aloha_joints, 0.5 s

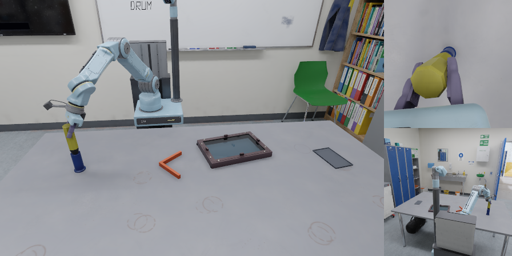R joints 22 42 1 72 -41 53 -139, 680 -302 949, 24 -42 -87, -87 -50 0, 34. Torso joints 431. Base. Camera 1560 112 1414, -87 10 -48, 12 99 0
[0.381, 0.740, 0.026, 1.255, -0.719, 0.924, -2.429, 0.47, 0.431, 0.000, 0.000, 0.000]

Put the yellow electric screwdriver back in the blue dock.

[0.387, 0.740, 0.032, 1.254, -0.712, 0.922, -2.432, 0.73, 0.431, 0.000, 0.000, 0.000]
